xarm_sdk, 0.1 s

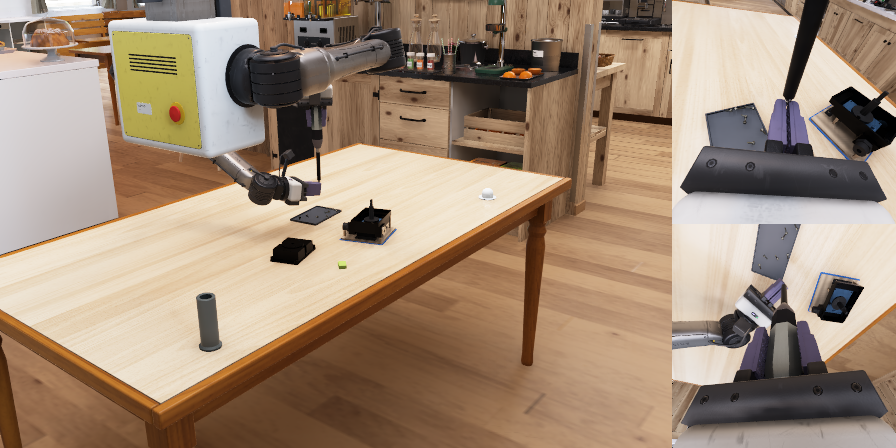R 519 62 313, 0 0 -100, 58 -81 0, 31. L 508 65 111, 90 -40 -16, -41 -91 0, 2. Base. Camera -1042 -1236 733, 74 58 -34, 61 -79 -3
right.set_servo_cartesian([519.1, 61.5, 312.7, 179.9, -0.2, 35.6])
right.set_gripper_position(276)
left.set_servo_cartesian([507.6, 65.1, 111.0, -179.7, -80.5, -24.2])
left.set_gripper_position(14)
base.move(0.0, 0.0, 0.0)

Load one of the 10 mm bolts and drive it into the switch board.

right.set_servo_cartesian([519.4, 61.6, 313.8, 179.9, -0.2, 35.6])
right.set_gripper_position(0)
left.set_servo_cartesian([509.6, 64.2, 114.0, -179.5, -80.5, -24.5])
left.set_gripper_position(0)
base.move(0.0, -0.1, 0.0)
